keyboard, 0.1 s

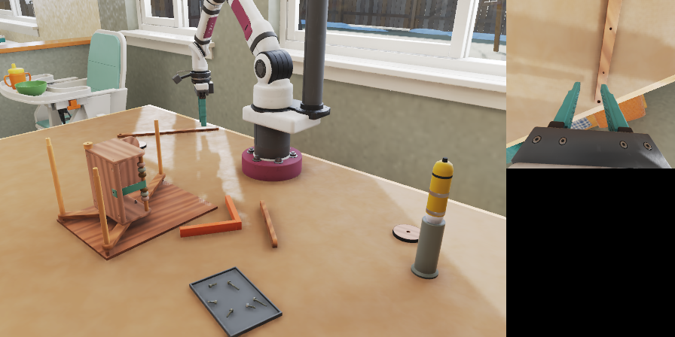R -178 457 1473, 0 100 0, -23 0 97, 39. Camera 1261, 0 40 92, 100 0 0

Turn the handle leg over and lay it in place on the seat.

> d9 f2 w9
